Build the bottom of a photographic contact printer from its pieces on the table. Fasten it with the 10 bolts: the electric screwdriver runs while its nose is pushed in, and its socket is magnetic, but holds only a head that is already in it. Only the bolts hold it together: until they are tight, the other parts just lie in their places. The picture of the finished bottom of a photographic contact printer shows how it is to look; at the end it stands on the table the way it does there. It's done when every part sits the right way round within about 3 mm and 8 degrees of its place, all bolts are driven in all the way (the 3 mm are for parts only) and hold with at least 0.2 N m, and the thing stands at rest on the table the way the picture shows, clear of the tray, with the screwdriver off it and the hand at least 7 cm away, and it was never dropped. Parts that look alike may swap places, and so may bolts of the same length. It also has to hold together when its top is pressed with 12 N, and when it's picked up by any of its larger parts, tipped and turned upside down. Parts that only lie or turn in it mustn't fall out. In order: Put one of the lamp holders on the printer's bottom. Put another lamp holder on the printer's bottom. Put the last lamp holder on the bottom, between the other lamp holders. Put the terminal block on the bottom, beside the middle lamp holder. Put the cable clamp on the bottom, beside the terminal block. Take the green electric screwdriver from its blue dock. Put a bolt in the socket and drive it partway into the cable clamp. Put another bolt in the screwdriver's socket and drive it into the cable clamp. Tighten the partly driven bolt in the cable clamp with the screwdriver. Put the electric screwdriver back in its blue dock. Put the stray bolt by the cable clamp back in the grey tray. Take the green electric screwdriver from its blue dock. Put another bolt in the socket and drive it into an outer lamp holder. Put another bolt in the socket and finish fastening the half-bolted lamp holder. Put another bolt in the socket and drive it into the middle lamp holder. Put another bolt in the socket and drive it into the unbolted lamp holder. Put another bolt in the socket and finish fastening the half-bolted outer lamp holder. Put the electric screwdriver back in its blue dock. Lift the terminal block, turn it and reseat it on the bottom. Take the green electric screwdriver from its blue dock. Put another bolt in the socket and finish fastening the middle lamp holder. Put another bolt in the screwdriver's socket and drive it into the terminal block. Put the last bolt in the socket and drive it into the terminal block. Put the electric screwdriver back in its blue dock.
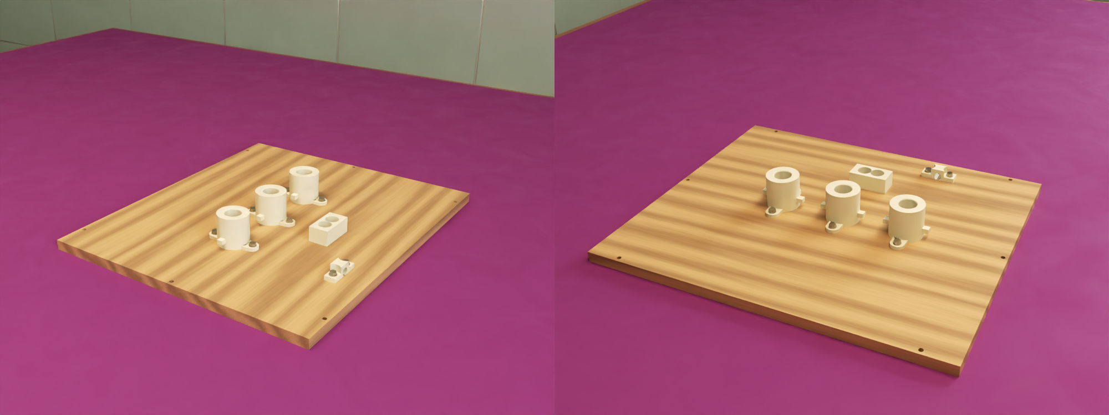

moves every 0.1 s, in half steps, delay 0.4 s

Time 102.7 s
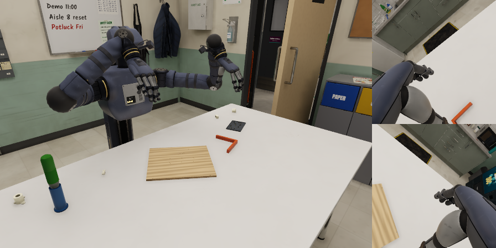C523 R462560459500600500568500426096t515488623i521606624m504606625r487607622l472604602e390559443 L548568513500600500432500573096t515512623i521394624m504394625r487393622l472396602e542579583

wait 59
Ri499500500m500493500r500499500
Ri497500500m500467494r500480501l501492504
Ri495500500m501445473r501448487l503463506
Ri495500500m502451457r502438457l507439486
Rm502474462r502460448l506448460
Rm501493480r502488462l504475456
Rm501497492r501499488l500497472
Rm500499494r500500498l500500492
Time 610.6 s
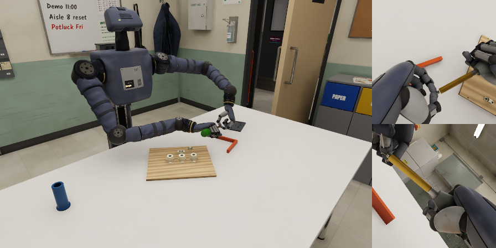C523 R540632502563565456571429497000t537565602i520535573m506533573r491529569l479528568e418618491 L546632537432570478435455561000t518459606i519446608m507456566r490459560l479460554e535568635

hold
Rt497505496
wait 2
Rl499512476
hold
Rt498505498
hold
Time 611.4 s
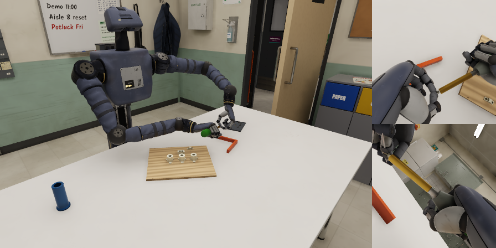C523 R540633502563565456571429497000t537565602i519534573m505533573r491529569l479528568e418618491 L546632537432570478435455561000t518459606i519446608m507456566r490459560l479460554e535568635

hold
Rl498512476
hold
hold
Ri501511482m499509482
R499498498
hold
Rt497505497
hold
hold
hold
hold
Ri502511482
Rm500508481
hold
hold
hold
hold
Rr499513479
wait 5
R499498503
R500498504e507494496 Lt500497498
R501498506i502511483
R503498505e510490493
hold
hold
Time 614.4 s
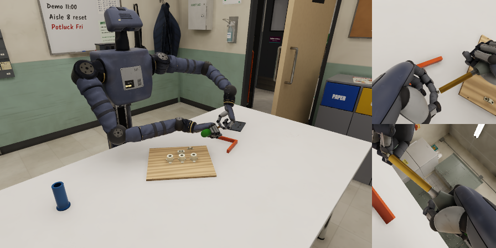C523 R540633502563565456571429497000t536565602i519534573m505533573r491529569l479528568e418618491 L546632537432570478435455561000t518459606i519446608m507456566r490459560l479460554e535568635

hold
Rt497504498 L501500502
L504500507
L506502512
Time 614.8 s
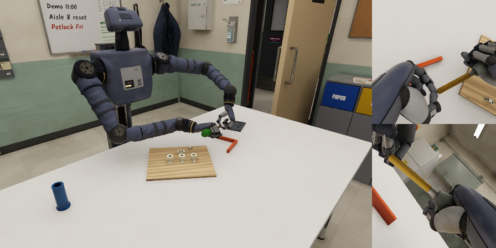C523 R541633502563565456571429497000t537565602i519535573m505533573r491529569l479528568e420617490 L546632537432570478435455561000t518459606i519446608m507456566r490459560l479460554e535568635

L508502516
L507504519
Rr498513479 L506502515t500499500i500502499
L506502511
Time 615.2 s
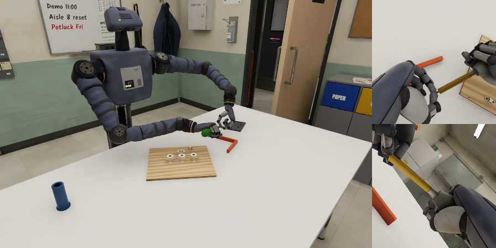C523 R541633502562565456571429497000t536565602i520535573m505533573r491529569l479528568e420617490 L546632537432570478435455561000t518459606i519446608m507456566r490459560l479460554e535568636

R500500500500500500500 L497500499
hold
R498498501 L495498496
Rt498505497
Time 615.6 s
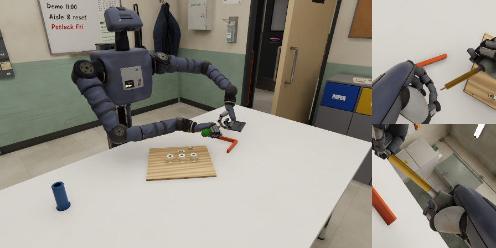C523 R541633502563565456571429497000t536565602i520535573m505533573r491529569l479528568e420617490 L548633541432570478435455561000t518458605i519447607m507456566r490459560l479460554e534567637

hold
hold
hold
hold
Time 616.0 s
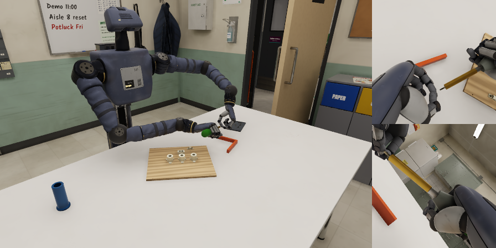C523 R541633502563564456570429497000t536565602i520535573m505533573r491529569l479528568e420617490 L548633540432570478435455561000t518458605i519447607m507456566r490459560l479460554e534567637

hold
hold
hold
hold
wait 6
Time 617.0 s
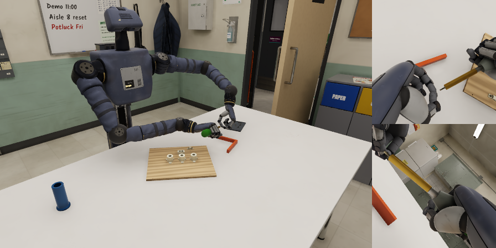C523 R541633502563564456570429497000t537565602i520534573m505533573r491529569l479528568e420617490 L548633540432570478435455561000t518458605i519447607m507456566r490459560l479460554e534567637

hold
Rr499513479
hold
hold
hold
hold
hold
Rt497505497
hold
hold
hold
Rt497505498r498513479
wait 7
Rt497506496
hold
hold
hold
hold
hold
hold
Ri502511482
hold
R497496499
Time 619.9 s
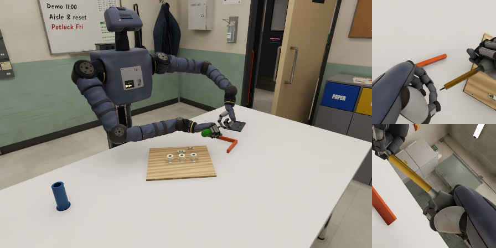C523 R541633502563564456570429497000t536565602i520535573m506533573r491529569l479528568e420617490 L548633540432570478435455561000t518458605i519447607m507456566r490459560l479460554e534567637

R492490493496500502500m499509482r499513479
R485480485490498503500
R475464474482494505500 L502500504t500501500i500500499m500500502r500500502l500500502
R465448467472490510500t498505497 L497502504500504496500t500505501i500496500m499499504r500502503l500500503
R457430464459486512500e475452414 L488504502499508489500t500506501i499495500m499500504r500502504l500500503
R451416467449482515500 L470510495496514484500t500507501i499494501r500501503l500500503
R447416471446482517500 L453514488494522476500m500500502r500500502
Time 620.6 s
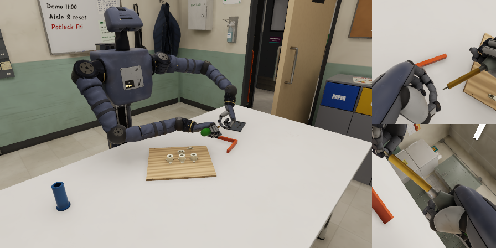C523 R540631501563563455571429500000t537565602i520534573m505533573r491529569l479528568e418616488 L548633540431570478435455561000t518458605i519447607m507456566r490459560l479460554e534567637

R447424480443482516500 L435518480494530467500m500500502
R449442488441482517500r498513479 L420522467495534460500m500500502r500499502l501501501
R450464495441482517500e479424441 L410524461493538456500m500500502
R450490499444482518500m500509482 L406524458490540455500m500500502
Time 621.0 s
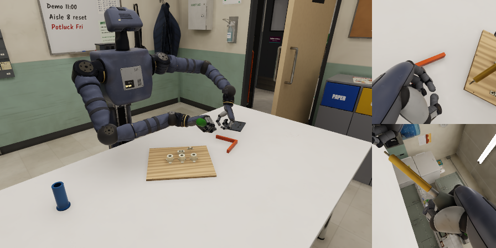C523 R531617493563553444575439526000t537565602i520534573m505533573r491529569l479528568e413608472 L545634540435574481436460565000t518464606i518442608m506456570r490461564l478460557e533567638

R453508504444482518500 L413524462491536457500
R452522511446482517500 L425522469492532463500
R455528514451484514500 L441516477496526471500
R462536513459486512500 L458512484496518479500
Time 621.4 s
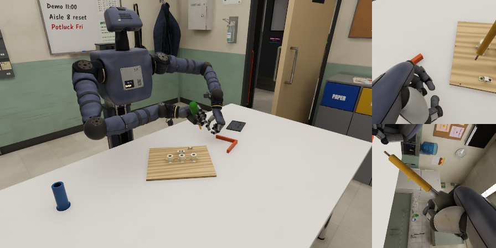C523 R520604490567534434574465557000t537565602i520534573m505533573r491529569l479528568e408593457 L530639535455589492446480581003t518466606i518440608m506456573r490460566l479461559e534570636

R470538511470490511500e494490492 L472506490497510486500
R480536508483494507500 L488502495
R489532506493498504500 L497500499499502498500
R494526501t497505498i501511483
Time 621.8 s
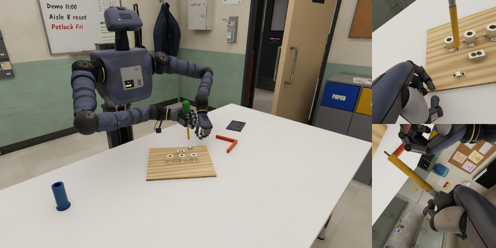C523 R510607492573514433568500573000t537565602i520534573m506533573r491529569l479528568e403585452 L515644528478597495464497593004t518467606i518439608m506456574r490460566l479461559e535577630

R497518499
R497514499501500502500 L500500500
R498508501i502511483
R500502500
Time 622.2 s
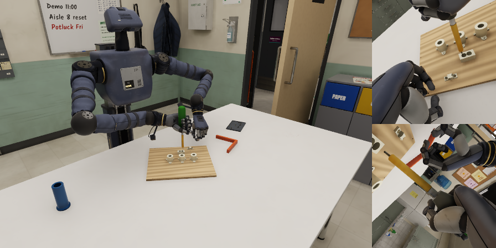C523 R506615494576507435564515576000t537565602i520534573m506533573r491529569l479528568e401586451 L512645526484599494468500595004t518467606i518439608m506456574r490460566l479461559e535580628

hold
Rl499513477
Rt497506496
hold
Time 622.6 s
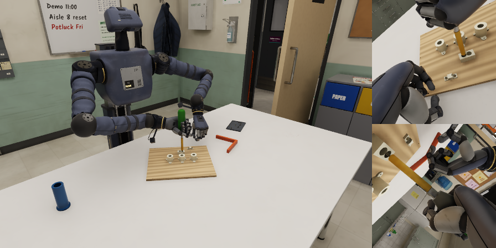C523 R505618494576507435564516575000t537565602i519535573m506533573r491529569l479528568e400588452 L512645526484599494468500595004t518467606i518439608m506456574r490460566l479461559e535580628

Rr499513479
hold
Rt497505497m500508481
Rl498512477
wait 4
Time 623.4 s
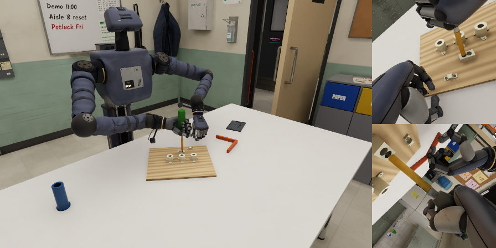C523 R506619494575507435564516575000t536565602i519535573m506533573r491529569l480528568e400588452 L512645526484599494468501595004t518467606i518439608m506456574r490460566l479461559e535580628

Rr498513479
Rm499509482
hold
hold
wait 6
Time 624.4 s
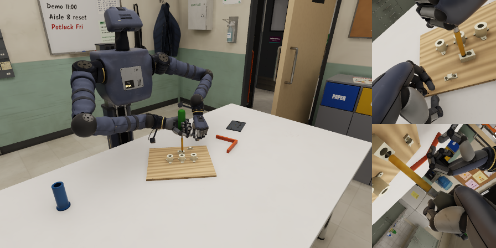C523 R506619494575507435564516575000t536565602i519534573m505533573r491529569l479528568e400588452 L512645526484599494468500595004t518467606i518439608m506456574r490460566l479461559e535580628

Rt497504498
R498500501
R499502498m500509482r499513480
R499502498503500501500
hold
R498500501t498504498
R498502501501500502500
R500502500i502511483
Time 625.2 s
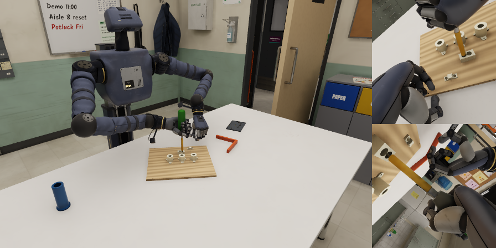C523 R505619494576507435564516575000t536565602i519534573m505533573r491529569l479528568e400589452 L512645526484599494468501595004t518467606i518439608m506456574r490460566l479461559e535580628

R503500501
R501500502
R497500499
R497502499
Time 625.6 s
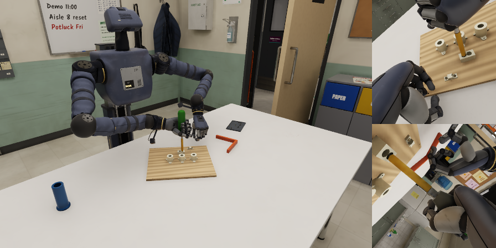C523 R505619493575507435564515576000t537565602i519534573m505533573r491529569l479528568e400589452 L512645526484599494468501595004t518467606i518439608m506456574r490460566l479461559e535580628

R499502503r498513480e506494499
hold
R498502501t497505497
R499500498
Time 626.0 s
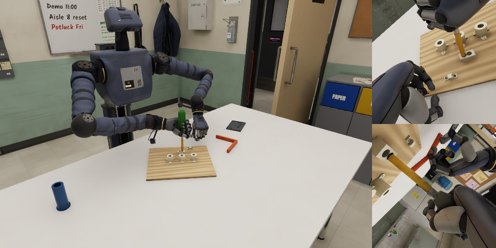C523 R506620493575508435564515576000t537565602i519534573m505533573r491529569l479528568e400589452 L512645526484599494468501595004t518467606i518439608m506456574r490460566l479461559e535580628

R501498497
hold
hold
Rl499513478
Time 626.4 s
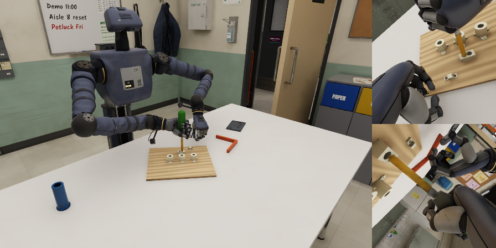C523 R505620494575508435564516576000t537565602i519534573m505533573r491529569l479528568e401588452 L512645526484599494468500595004t518467606i518439608m506456574r490460566l479461559e535580628

hold
hold
hold
hold
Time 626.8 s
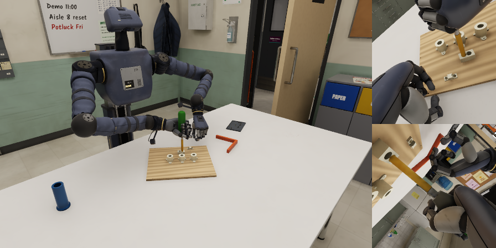C523 R506620493575508435564515576000t536565602i519534573m505533573r491529569l479528568e400589452 L512645526484599494468501595004t518467606i518439608m506456574r490460566l479461559e535580628

hold
Rr499513480
Rl498512478
hold
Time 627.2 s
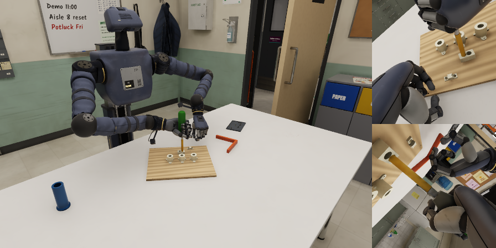C523 R506620493575508435564515576000t536565602i519534573m505533573r491529569l480528568e400588452 L512645526484599494468501595004t518467606i518439608m506456574r490460566l479461559e535580628

hold
Rt498504498
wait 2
R500502500
R499506498
R499508498l498513478
R499510498
hold
R500508500
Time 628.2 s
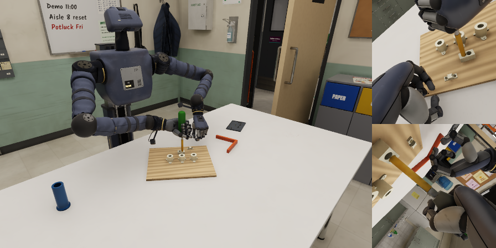C523 R506621493575508435564515576000t537565602i520534573m505533573r491529569l479528568e400589452 L512645526484599494468501595004t518467606i518439608m506456574r490460566l479461559e535580628

hold
R500508500500500500500
hold
hold
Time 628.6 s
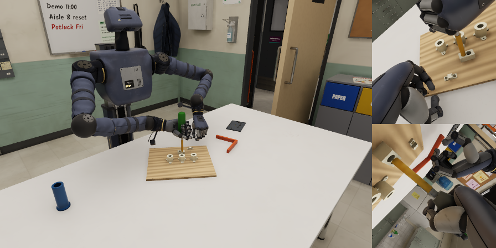C523 R506622493575508435564515576000t537565602i519534573m505533573r491529569l479528568e400589452 L512645526484599494468501595004t518467606i518439608m506456574r490460566l479461559e535580628

hold
hold
Rr498513481
Rt497505497
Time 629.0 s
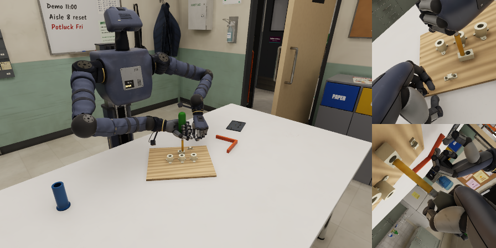C523 R506622493575508435564515575000t537565602i519534573m505533573r491529569l479528568e400589452 L512645526484599494468501595004t518467606i518439608m506456574r490460566l479461559e535580628

Rl499513478
hold
hold
R496508502
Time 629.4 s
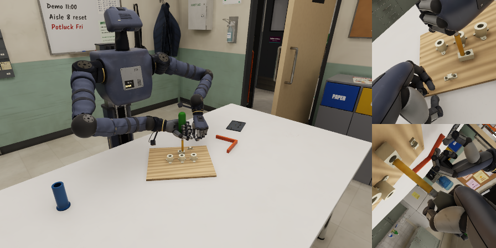C523 R506622493575508435564515575000t537565602i519534573m505533573r491529569l479528568e400589452 L512645526484599494468501595004t518467606i518439608m506456574r490460566l479461559e535580628

Rl498513478
R499508503
Rt497504498
hold
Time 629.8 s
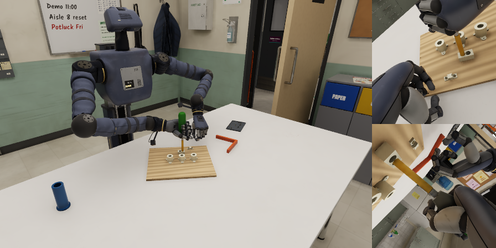C523 R506622493575508435564515576000t537565602i519534573m505533573r491529569l479528568e400589452 L512645526484599494468501595004t518467606i518439608m506456574r490460566l479461559e535580628

R498508501
Ri503511483
hold
R498508501
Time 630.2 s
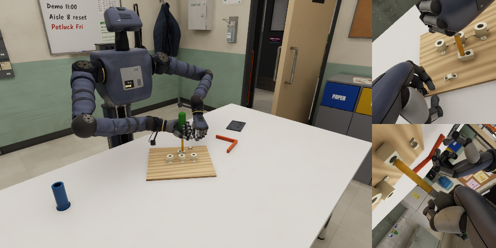C523 R506622493575508435564515576000t536565602i519534573m505533573r491529569l479528568e400589452 L512645526484599494468501595004t518467606i518439608m506456574r490460566l479461559e535580628

hold
R496508502i502511483
hold
R497506499r499514481
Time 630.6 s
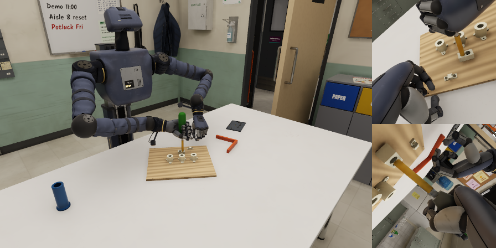C523 R506622493575508435564515576000t536565602i520534573m505533573r491529569l479528568e400590452 L512645526484599494468501595004t518467606i518439608m506456574r490460566l479461559e535580628

hold
Rt498505497
hold
hold
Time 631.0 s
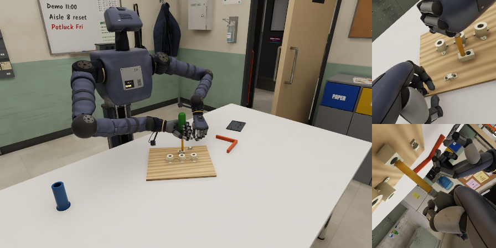C523 R506622493575508435564515576000t536565602i520534573m505533573r491529569l479528568e400590453 L512645526484599494468501595004t518467606i518439608m506456574r490460566l479461559e535580628

Rm500509482
hold
R498506501
hold
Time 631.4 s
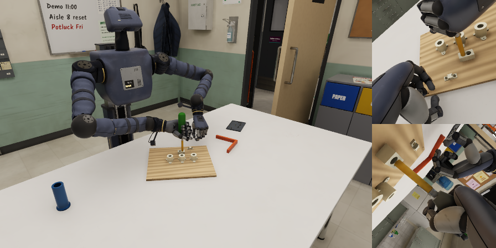C523 R506622493575508435564515575000t537565602i520534573m505533573r491529569l479528568e400590453 L512645526484599494468501595004t518467606i518439608m506456574r490460566l479461559e535580628

hold
R498508501
hold
R500508500t497506497l498513479
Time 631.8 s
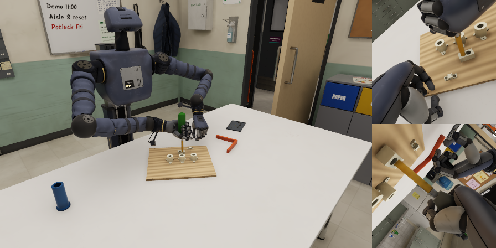C523 R506623493575508435564515575000t537565602i520534573m505533573r491529569l479528568e400590453 L512645526484599494468501595004t518467606i518439608m506456574r490460566l479461559e535580628

hold
hold
hold
hold
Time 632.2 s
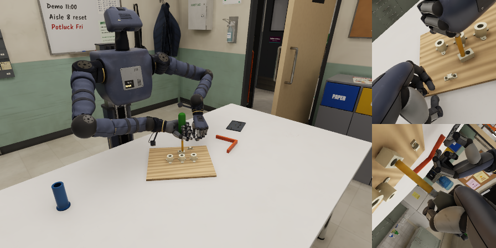C523 R506623493575508435564515575000t537565602i520534573m505533573r491529569l479528568e400590453 L512645526484599494468501595004t518467606i518439608m506456574r490460566l479461559e535580628

hold
hold
hold
hold
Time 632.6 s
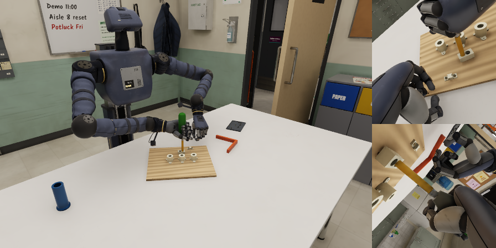C523 R506623493575508435564515575000t537565602i520534573m505533573r491529569l479528568e400590453 L512645526484599494468501595004t518467606i518439608m506456574r490460566l479461559e535580628

hold
hold
hold
hold
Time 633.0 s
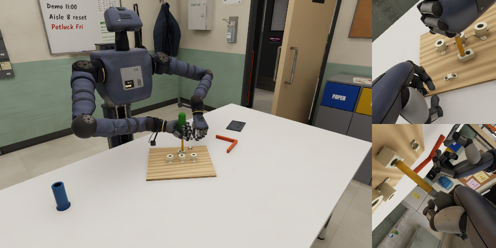C523 R506623493575509435564515576000t537565602i520534573m505533573r491529569l479528568e400590453 L512645526484599494468501595004t518467606i518439608m506456574r490460566l479461559e535580628

Rl499513478
hold
hold
hold
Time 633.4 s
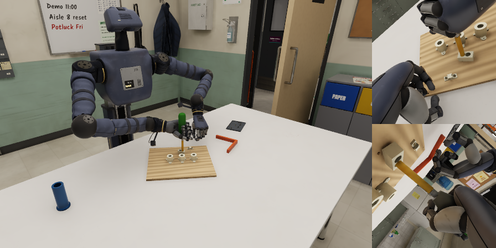C523 R506623493575508435564515576000t537565602i520534573m505533573r491529569l479528568e400590453 L512645526484599494468501595004t518467606i518439608m506456574r490460566l479461559e535580628

hold
R497500499l498513478
R497496499r498513480
R497496499
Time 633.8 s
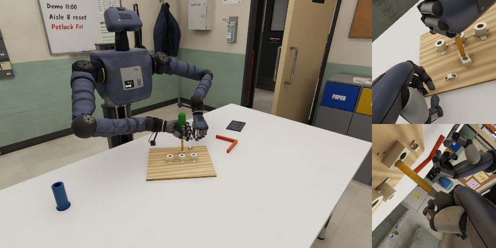C523 R506623493575509435564514576000t537565602i520534573m505533573r491529569l479528568e400590453 L512645526484599494468501595004t518467606i518439608m506456574r490460566l479461559e535580628

R500500500
R500506500
R500512500
hold
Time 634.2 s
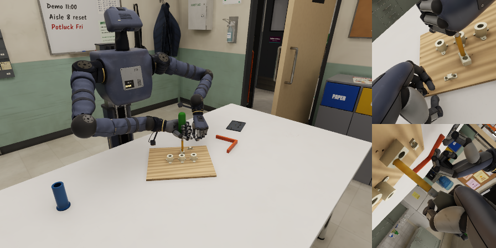C523 R506622493575509435564515576000t537565602i520534573m505533573r491529569l479528568e400590452 L512645526484599494468501595004t518467606i518439608m506456574r490460566l479461559e535580628

R500508500
hold
hold
hold
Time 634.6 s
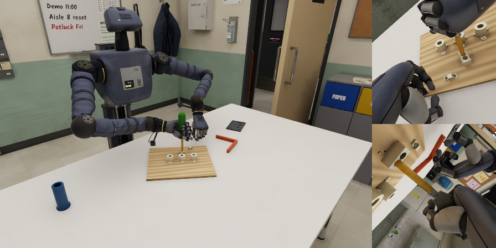C523 R506623493575508435564515576000t537565602i520534573m505533573r491529569l479528568e400590453 L512645526484599494468501595004t518467606i518439608m506456574r490460566l479461559e535580628

R498508501
Rr499513481
hold
R500508500
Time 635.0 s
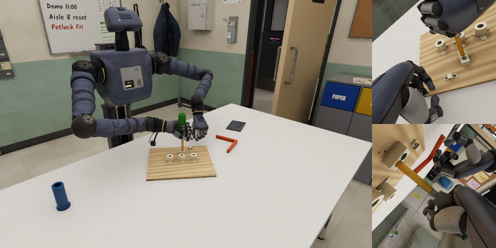C523 R506623493575509435564515576000t537565602i520534573m505533573r491529569l479528568e400590453 L512645526484599494468501595004t518467606i518439608m506456574r490460566l479461559e535580628

hold
hold
R497508499498500501500
hold
